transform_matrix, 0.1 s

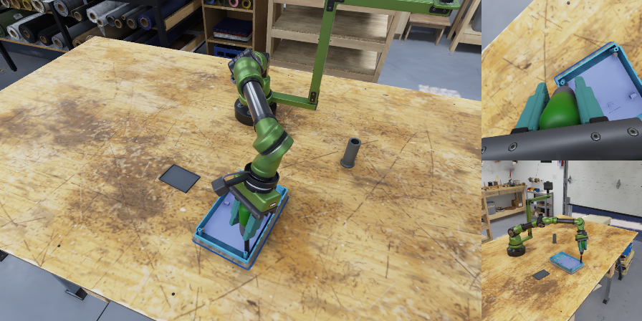R 606 177 924, 28 -17 -94, -50 -86 0, 37. Camera 924 304 1481, -65 -26 -72, -36 93 -2
matrix: 0.817 -0.502 0.284 0.606 -0.473 -0.865 -0.168 0.177 0.330 0.003 -0.944 0.924; gripper: 0.037

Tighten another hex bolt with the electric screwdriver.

matrix: 0.816 -0.502 0.285 0.607 -0.470 -0.865 -0.178 0.176 0.336 0.011 -0.942 0.930; gripper: 0.027
